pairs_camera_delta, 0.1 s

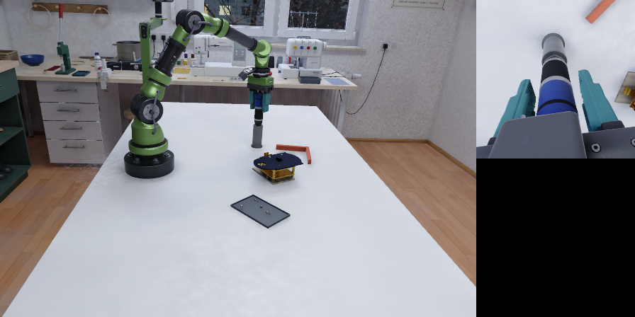R 84 -202 1463, -3 92 39, 74 28 -61, 52. Camera 571, 4 -91 -41

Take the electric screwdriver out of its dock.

position x=+0 y=+1 z=+1 rotation rx=+0.1 ry=+0.0 rz=+0.0 grip=+3
